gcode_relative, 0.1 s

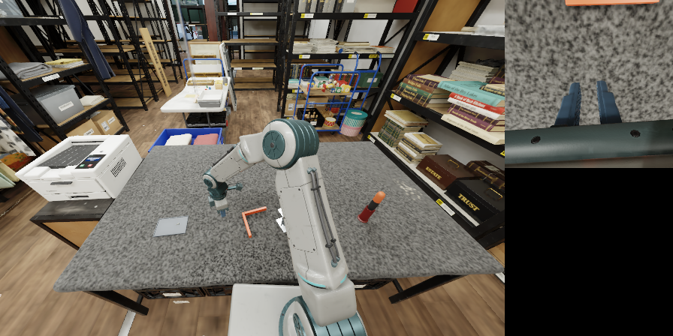R 449 302 110, 0 -1 -100, -92 -39 1, 19. Base. Camera 8 153 765, 75 2 -66, 3 -100 0

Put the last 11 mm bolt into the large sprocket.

G91 G1 X0.3 Y21.7 Z-4.3
